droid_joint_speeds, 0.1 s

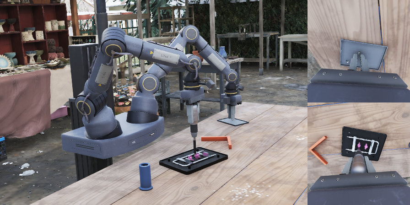R joints -5 40 30 89 -38 71 49, 474 -49 173, 1 0 -100, 0 -100 0, 35. L joints 44 31 -4 92 -17 44 -146, 358 545 28, 0 0 -100, 94 -33 0, 9. Torso joints 455. Base. Camera 1277 -1398 583, -58 79 -21, 81 58 -6

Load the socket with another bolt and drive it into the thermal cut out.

[0.01, 0.00, -0.01, 0.03, -0.01, -0.03, 0.01, 1.00, 0.00, 0.00, 0.00, 0.00, 0.00, 0.00, 0.00, 0.91, 0.000, 0.000, 0.000, 0.00]
